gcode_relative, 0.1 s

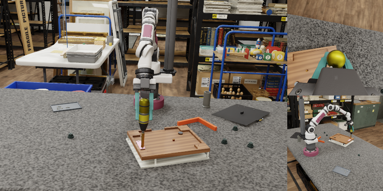R 587 -5 176, 46 4 -89, 10 -100 1, 37. Camera 1596 27 608, -94 -3 -33, -5 100 4

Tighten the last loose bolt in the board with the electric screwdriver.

G91 G1 X1.9 Y0.5 Z2.3 A0.0 B0.0 C0.0 S0.5
